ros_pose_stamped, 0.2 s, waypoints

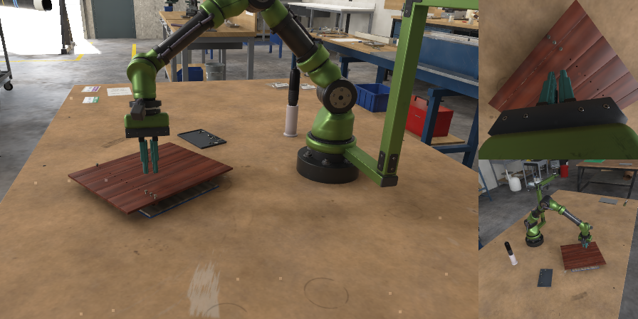R 473 58 76, 0 22 -97, 100 0 0, 10. Camera 472 912 459, -22 -89 -40, -97 23 2
pose: {position: {x: 0.4731, y: 0.0579, z: 0.0755}, orientation: {x: -0.702, y: -0.703, z: -0.078, w: 0.080}}
gripper: {position: 0.0100}

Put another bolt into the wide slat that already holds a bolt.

pose: {position: {x: 0.4531, y: 0.0118, z: 0.0769}, orientation: {x: -0.747, y: -0.662, z: -0.045, w: 0.043}}
